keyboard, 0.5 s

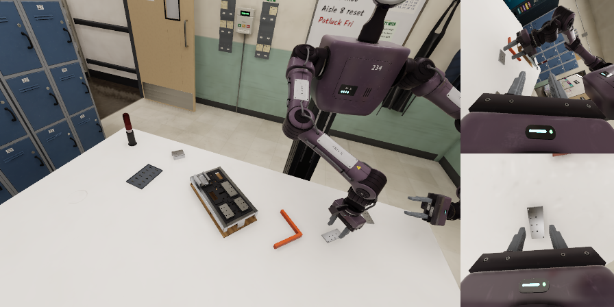R 484 703 472, -1 100 0, -39 -1 92, 49. L 742 584 507, -100 0 8, 4 -87 50, 48. Base. Camera 753, 5 61 79, 100 -9 0

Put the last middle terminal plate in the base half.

R> d2 f1 s1
